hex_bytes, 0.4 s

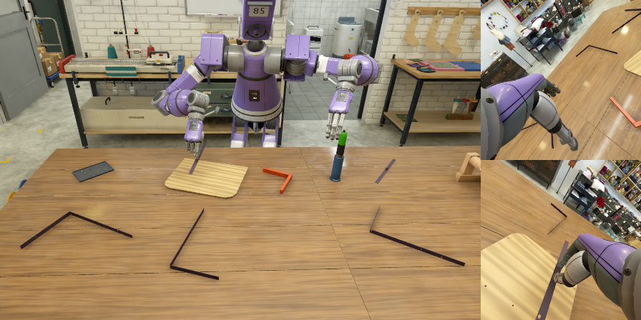R -164 667 1183, 0 100 0, -14 0 -99, 5, tips 15 33 125, 15 61 126, 7 45 63, -10 43 56. L 343 508 1103, 1 100 0, 39 0 92, 96, tips 15 12 123, 21 -106 124, 4 -106 125, -13 -107 122. Base. Camera 1547, 1 50 86, 100 -2 0

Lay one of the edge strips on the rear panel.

800800800800800800FFF8008008008008008008008008008008008007FA7FF7FF80080080000080080080080080080080080080080080080068C527725
